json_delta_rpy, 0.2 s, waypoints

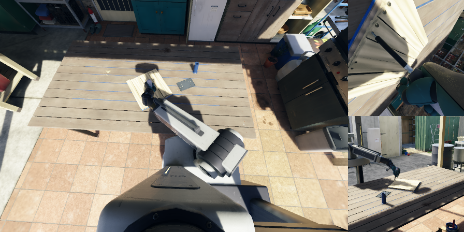R 560 332 126, 77 -54 -33, 41 83 -38, 0, tips 35 65 102, 19 32 74, 5 29 74, -8 26 68, -20 27 70. Base. Camera 9 174 884, 36 1 -93, 3 -100 0

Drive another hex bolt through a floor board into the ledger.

{"arm": {"position": {"x": 1.0, "y": 0.2, "z": -0.9}, "rotation": {"roll": 0.0, "pitch": -0.6, "yaw": -0.4}, "thumb": {"thumb_x": -1.1, "thumb_y": 2.5, "thumb_z": -1.2}, "index": {"index_x": 0.3, "index_y": -0.3, "index_z": -1.3}, "middle": {"middle_x": 0.0, "middle_y": -0.1, "middle_z": 0.4}, "ring": {"ring_x": -0.8, "ring_y": 2.0, "ring_z": -16.8}, "little": {"little_x": 3.0, "little_y": 0.0, "little_z": -20.0}}, "base": {"forward": 0.0, "left": -0.1, "turn_left": 0.0}}
